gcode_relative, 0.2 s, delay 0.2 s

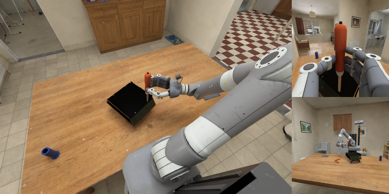R 416 -91 282, 49 87 4, 87 -49 -3, 22, tips 0 -24 176, 30 21 178, 0 21 178, -30 22 178. Base. Camera 8 125 776, 56 -26 -79, -42 -91 0

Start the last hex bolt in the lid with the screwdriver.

G91 G1 X-0.4 Y-1.5 Z0.2 A0.0 B0.0 C0.0 S7.3
